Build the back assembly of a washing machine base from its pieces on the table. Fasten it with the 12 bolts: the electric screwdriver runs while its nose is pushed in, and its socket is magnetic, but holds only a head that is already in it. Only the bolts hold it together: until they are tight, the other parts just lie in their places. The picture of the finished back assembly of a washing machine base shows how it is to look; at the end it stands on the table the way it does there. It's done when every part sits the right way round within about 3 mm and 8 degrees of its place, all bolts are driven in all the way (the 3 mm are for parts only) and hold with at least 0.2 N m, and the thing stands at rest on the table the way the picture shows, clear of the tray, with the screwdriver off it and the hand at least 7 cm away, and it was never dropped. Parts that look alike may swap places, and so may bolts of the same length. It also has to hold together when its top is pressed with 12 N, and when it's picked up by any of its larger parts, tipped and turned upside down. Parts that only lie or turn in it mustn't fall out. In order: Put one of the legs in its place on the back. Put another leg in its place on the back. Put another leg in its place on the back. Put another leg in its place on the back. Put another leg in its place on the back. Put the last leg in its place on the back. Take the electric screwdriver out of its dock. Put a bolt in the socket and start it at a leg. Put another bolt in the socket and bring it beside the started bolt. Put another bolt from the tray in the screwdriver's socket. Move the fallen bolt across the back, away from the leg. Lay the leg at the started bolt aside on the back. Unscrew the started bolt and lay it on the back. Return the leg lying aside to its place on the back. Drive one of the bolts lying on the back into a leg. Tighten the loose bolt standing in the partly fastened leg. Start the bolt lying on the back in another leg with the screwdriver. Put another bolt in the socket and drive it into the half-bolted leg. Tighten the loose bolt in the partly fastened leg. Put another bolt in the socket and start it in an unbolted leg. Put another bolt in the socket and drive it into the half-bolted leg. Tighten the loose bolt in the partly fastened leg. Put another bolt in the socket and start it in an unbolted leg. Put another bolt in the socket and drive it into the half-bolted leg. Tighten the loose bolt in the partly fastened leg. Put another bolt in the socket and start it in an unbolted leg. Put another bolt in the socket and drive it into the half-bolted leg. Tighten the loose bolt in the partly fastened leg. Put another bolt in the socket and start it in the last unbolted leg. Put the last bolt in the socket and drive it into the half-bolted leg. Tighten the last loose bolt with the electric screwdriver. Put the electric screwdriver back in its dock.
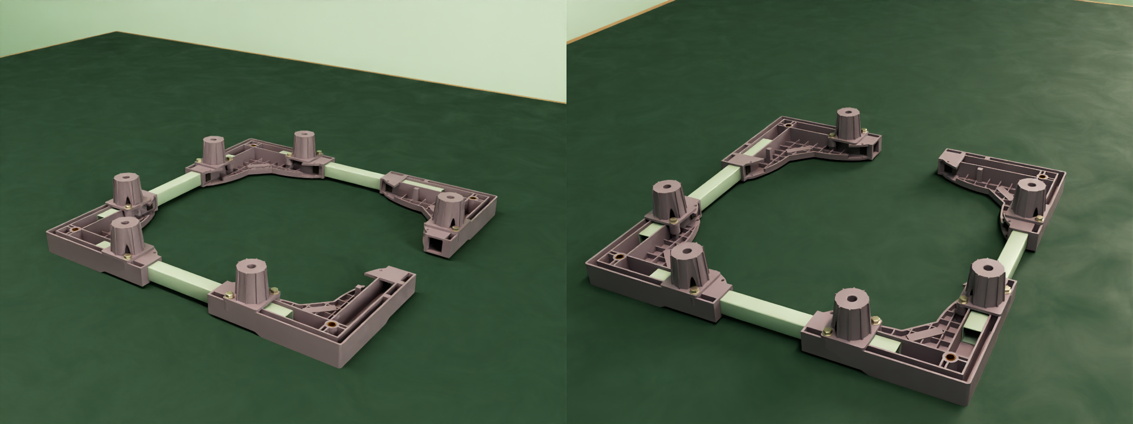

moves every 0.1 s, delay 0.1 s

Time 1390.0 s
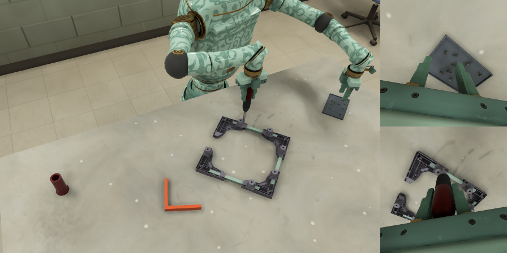C548 R556726494500600499593501536031e486665472 L676760533500600501493501400045e656705603

R500500501
hold
R500499501
R500499501
